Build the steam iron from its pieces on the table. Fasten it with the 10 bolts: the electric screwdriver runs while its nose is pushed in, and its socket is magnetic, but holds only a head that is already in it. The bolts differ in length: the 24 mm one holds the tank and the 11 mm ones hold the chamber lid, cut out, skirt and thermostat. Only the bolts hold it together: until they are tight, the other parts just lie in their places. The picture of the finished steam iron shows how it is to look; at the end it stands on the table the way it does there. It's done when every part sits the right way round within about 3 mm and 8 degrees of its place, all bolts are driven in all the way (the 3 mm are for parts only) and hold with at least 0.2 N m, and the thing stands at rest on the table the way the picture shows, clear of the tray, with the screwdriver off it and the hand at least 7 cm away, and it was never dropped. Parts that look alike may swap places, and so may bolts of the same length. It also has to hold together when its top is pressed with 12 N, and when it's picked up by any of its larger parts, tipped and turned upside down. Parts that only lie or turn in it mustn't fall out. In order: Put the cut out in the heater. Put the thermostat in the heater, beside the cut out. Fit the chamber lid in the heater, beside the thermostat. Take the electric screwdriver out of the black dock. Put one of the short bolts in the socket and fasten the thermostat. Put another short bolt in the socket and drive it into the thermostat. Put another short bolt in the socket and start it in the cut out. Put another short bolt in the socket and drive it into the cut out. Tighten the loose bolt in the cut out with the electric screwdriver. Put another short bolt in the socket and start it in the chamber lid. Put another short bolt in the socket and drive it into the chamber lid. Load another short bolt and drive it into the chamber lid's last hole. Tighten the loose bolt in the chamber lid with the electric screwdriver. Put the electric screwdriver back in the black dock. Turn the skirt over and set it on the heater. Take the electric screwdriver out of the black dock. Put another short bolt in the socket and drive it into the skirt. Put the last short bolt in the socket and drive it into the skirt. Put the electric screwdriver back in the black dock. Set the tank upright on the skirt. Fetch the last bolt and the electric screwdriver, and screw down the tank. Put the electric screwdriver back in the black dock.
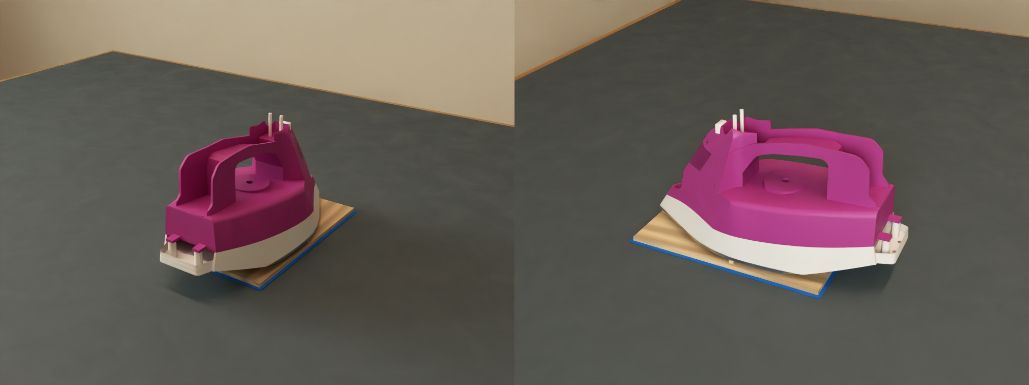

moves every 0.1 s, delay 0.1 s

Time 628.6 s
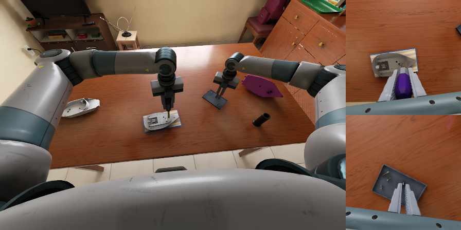C560 R578665378500600499589500454009e631571318 L496634339500600501598500521029e412567331

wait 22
L499499499
L499501499
L499502499
L500504499
L500505499
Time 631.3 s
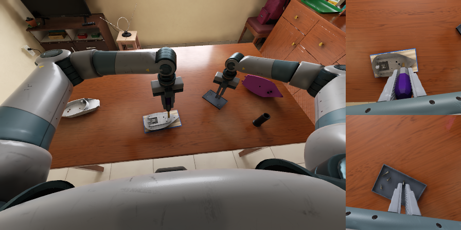C560 R578665378500600499589500454009e631571318 L496634339500600500598500521029e412567331

L500505499
hold
L499503499501500499500
hold
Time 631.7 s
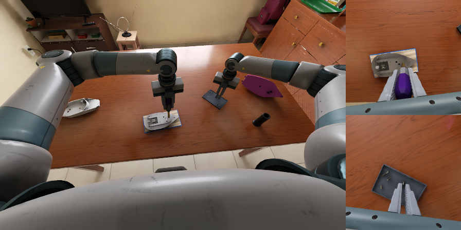C560 R578665379500600499589500454009e631572318 L496635339499600500598501521029e412568331

hold
hold
hold
hold
